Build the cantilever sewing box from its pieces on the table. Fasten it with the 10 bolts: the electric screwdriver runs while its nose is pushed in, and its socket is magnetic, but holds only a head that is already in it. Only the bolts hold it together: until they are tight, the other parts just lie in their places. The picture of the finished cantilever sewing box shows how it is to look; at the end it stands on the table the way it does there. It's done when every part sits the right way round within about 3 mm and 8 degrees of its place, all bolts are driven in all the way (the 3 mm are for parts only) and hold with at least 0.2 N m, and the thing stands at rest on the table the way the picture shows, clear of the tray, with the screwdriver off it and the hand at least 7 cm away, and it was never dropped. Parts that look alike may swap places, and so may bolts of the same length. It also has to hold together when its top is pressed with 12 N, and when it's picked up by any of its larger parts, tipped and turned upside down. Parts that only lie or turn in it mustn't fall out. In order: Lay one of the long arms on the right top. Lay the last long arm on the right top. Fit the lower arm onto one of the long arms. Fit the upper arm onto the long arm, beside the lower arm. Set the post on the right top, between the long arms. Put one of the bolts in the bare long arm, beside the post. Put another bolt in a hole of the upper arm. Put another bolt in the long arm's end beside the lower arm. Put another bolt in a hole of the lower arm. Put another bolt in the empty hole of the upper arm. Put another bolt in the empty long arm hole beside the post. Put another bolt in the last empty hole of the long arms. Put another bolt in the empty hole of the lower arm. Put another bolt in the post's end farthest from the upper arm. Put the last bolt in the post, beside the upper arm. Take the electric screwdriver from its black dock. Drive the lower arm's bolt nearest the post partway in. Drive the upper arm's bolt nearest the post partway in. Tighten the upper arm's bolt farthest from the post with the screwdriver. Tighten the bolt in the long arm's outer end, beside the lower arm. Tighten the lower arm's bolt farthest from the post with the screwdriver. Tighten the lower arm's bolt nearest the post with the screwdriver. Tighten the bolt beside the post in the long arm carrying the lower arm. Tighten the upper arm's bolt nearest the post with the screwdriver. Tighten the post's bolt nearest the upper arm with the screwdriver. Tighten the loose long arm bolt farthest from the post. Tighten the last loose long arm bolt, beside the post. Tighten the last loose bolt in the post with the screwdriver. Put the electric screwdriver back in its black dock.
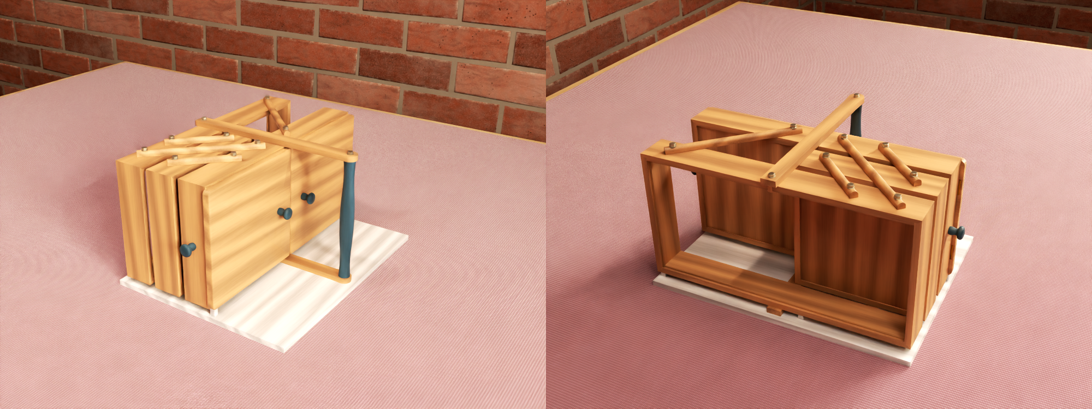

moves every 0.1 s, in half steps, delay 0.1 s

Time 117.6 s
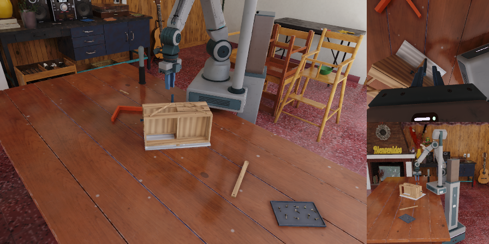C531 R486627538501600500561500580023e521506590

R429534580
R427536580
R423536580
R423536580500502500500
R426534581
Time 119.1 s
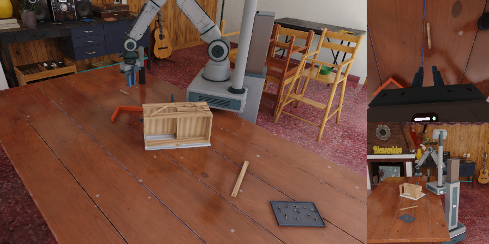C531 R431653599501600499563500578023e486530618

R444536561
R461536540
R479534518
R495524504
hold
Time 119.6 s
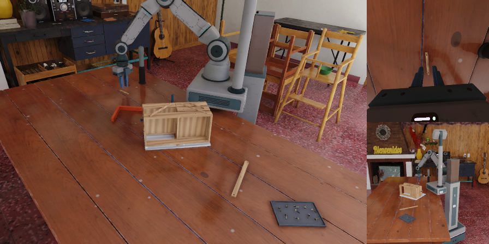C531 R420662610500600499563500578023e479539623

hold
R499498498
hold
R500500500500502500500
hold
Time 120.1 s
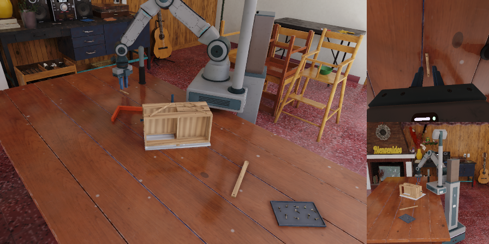C531 R420662610500600499563500578023e479539623

hold
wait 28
R500502500
R499512498
R497522499
R499528498
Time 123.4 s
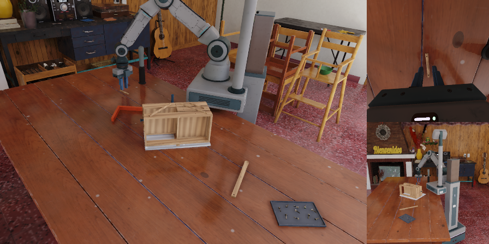C531 R420665610500600499563500577023e478541623

R499526498
R500518500
R501512502
R501508504
R503506501
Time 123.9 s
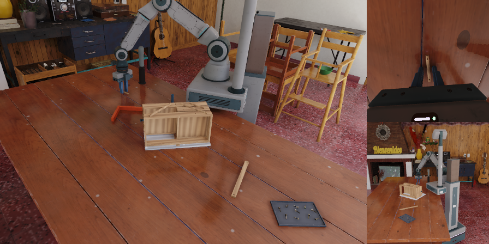C531 R420669610500600499563500577023e476544623

hold
R500502500500500500478
hold
hold
hold
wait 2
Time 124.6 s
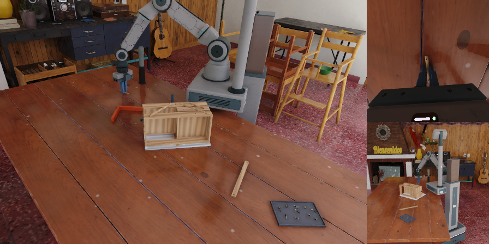C531 R420669609500600499564500577007e476544623

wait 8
R501498502
R501486502
R504472499
R516458481
R531452463
R548452440e535444457
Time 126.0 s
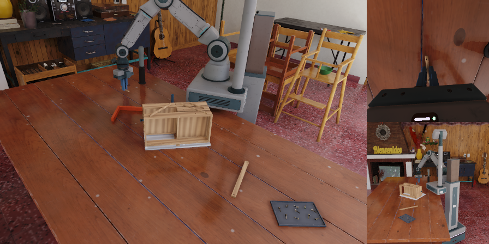C531 R423662606500600500563501577007e480537621

R559456425
R563460417
R561462418500498500500
R559462418
R559460418
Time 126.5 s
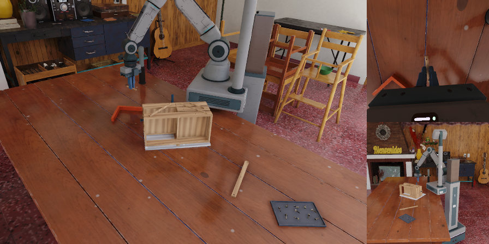C531 R438651586499600500563501578007e490524608

R561458418499498498500
R561460418
R562462415
R564462414
R563462417
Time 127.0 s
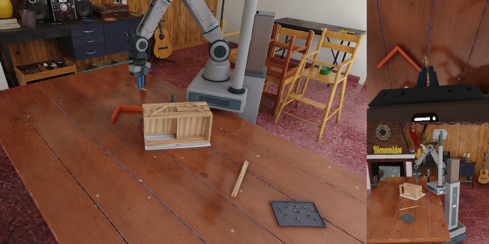C531 R454641565500600500562500578007e501516598

R560460420500498500500
R557460419
R559460418
R562462419499498498500
R562464421
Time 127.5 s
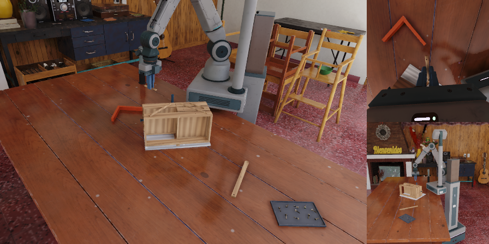C531 R470631544500600500561500579007e512510590

R562468419
R563472417
R565476416500498500500
R566480414
R568486413
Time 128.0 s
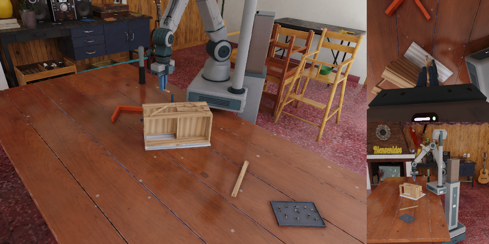C531 R486624523500600500560500580007e518509583

R568492413
R569496415
R568498413500498500500
R568500413e506518442
R565504416
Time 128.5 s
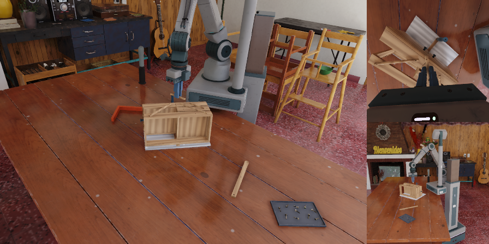C531 R503623501500600500560500580007e519512570

R555510429
R541516444
R524522466
R510524486
R501516497
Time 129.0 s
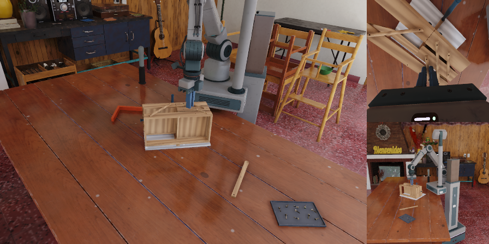C531 R513627489500600500560500580007e519517560

hold
hold
hold
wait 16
R500506500500498500500
R500514500
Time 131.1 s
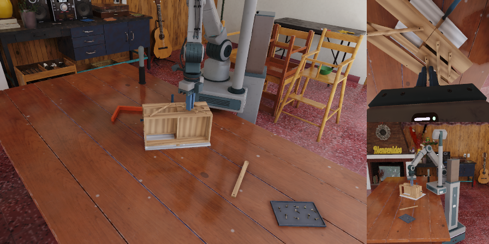C531 R513629489500600500559500581007e518518559

R500516500
R500512500
hold
hold
hold
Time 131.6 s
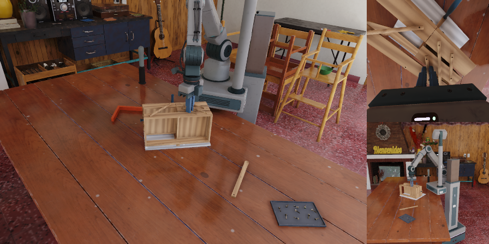C531 R513631489500600500559500581007e518518558

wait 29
R500502500500500500514
R500502500500500500508
hold
hold
R500500500
R500490500
R499476503500502500500
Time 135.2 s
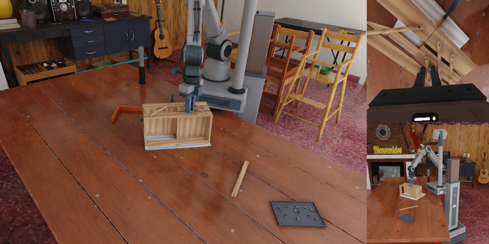C531 R513631489500600500559500581015e518518558

R493462509500510500500
R484458521500518500500
R467468542500528500500
R452484560500534500500
R441494571500538500500
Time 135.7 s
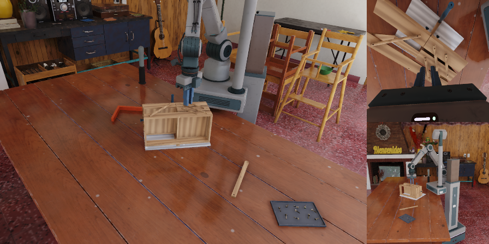C531 R508623494500600500570500571015e520513567

R439498572500538500500
R437496572500538500500
R438494574500538500500
R439494576500538500500
R441496575500538500500
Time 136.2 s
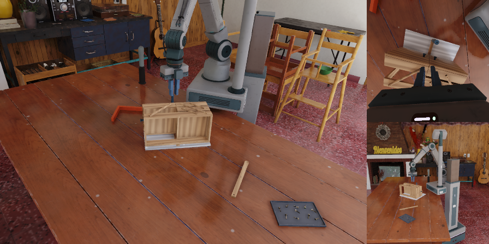C531 R492622513500600499590500544015e521509577

R438494574500538500500
R438494574502536499500
R435494573502536499500
R437496572500538500500
R439496572501538502500
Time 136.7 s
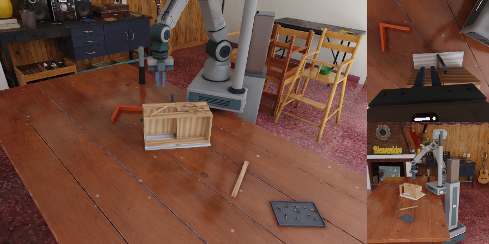C531 R476621531500600500599500512015e521507585

R442496575501538502500
R442494573500538500500
R439492576500538500500
R438494579500536500500
R440498580500536500500
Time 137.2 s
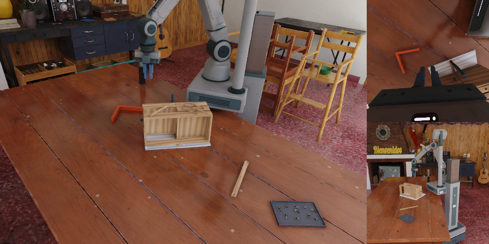C531 R461619550500600499598500479015e519507590

R442498575500536500500
R445498570502536499500
R456498553502528499500
R470500535501518502500
R485500518501508502500
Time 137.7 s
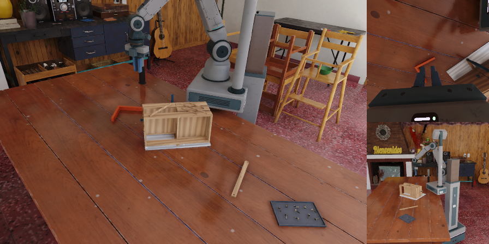C531 R447619567500600500588500452015e514509594

hold
hold
R500500500500500500500
hold
hold
B497500499
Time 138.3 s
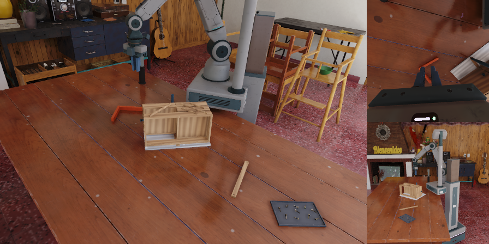C531 R446619569500600500587500450015e514509594

B490500497
R500500504 B481500495
R501498508500502500500 B472500492
R500498511 B464500490
R499498509500504500500 B457501488
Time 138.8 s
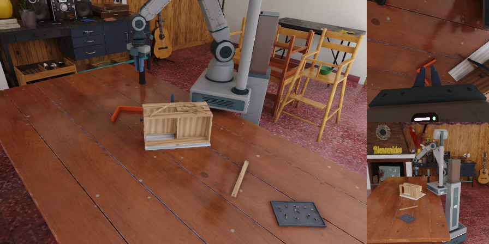C531 R453619569500600500586500448015e523509592

R501500508 B450501486
R499500509 B443501485
R501500508 B438501485
R500498506500502500500 B433501482
R500500506 B430501481
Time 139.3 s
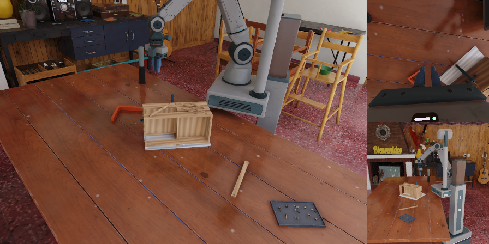C531 R478619568500600500582500443015e551509585

R500500506 B427501480
R501500504 B425501480
R500498504501502502500 B423502479
B424502479
R501500502 B425502480
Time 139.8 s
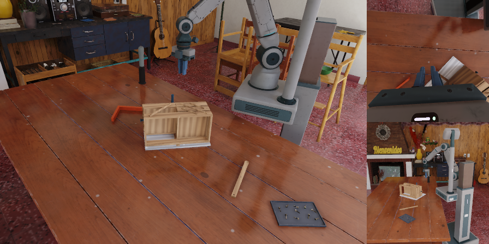C531 R512619563499600500576501436015e586509574

R499502498 B427501482
B429501482
R500498496500498500500 B434501482
R499500498 B439501482
R497500497 B444501485
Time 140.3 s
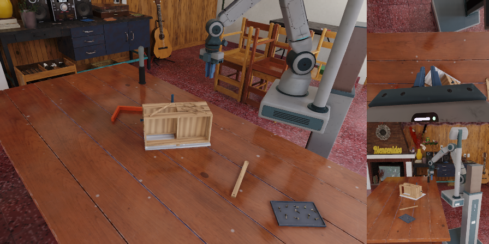C531 R543619554499600500572501431015e617509561

R498500494 B450501487
R499500492500498500500 B457501489
R499502492 B465501492
R499502492499498498500 B473500494
R498500490499498498500 B481500496
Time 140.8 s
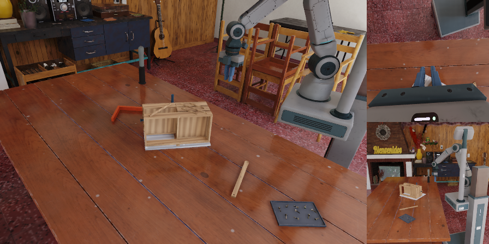C531 R563619546499600500570501429015e635509552

R497500491500498500500 B490500498
R497500493500498500500 B497500500
R499500492500498500500 B502500505
R501500485500496500500 B504500512
R502500476500494500500e499500485 B506500521
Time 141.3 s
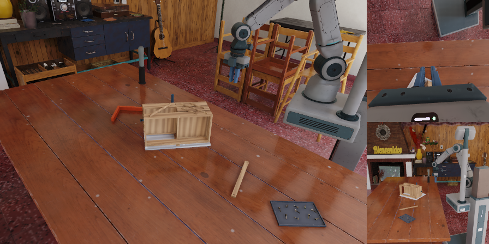C531 R565619542500600500572500430015e636509549

R501500470500492500500 B508500529
R500500466500492500500 B510501536
R501500468500492500500 B512501543
R504500471500494500500 B513501549
R505500475500494500500 B515501554
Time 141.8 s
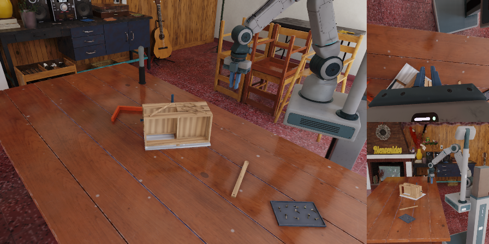C531 R563619521500600500583500445015e631509542

R506500476500494500500 B516501560
R504500477500494500500 B518501565
R507500478500494500500 B519502571
R508500480 B521502575
R510500481500496500500 B522502579
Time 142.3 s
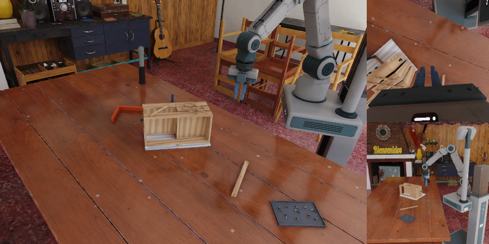C531 R565619491500600500595500470015e624509530

R507500485500496500500 B523502580
R507500489500496500500 B523502584
R507500491 B523502586
R507500491500498500500 B524502588
R508500493 B525502589
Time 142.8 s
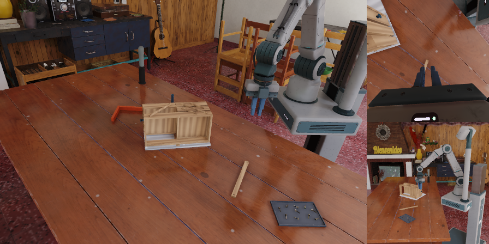C531 R577619458500600500600500502015e620510514

R505500496500498500500 B525503590
R503500497 B524503590
R504498499 B524503588
R498500501 B523503585
R493500505 B523503583
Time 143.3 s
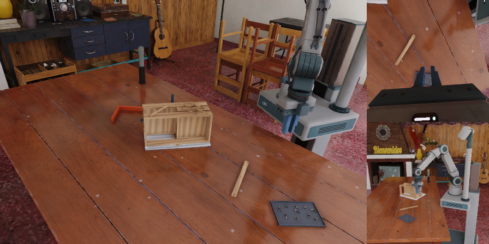C531 R598619431500600500594500535015e620510498

R493500503 B522502581
R493498503500502500500 B522502578
R489500504500504500500 B520502574
R489500504 B519502571
R486500503500504500500 B517502566
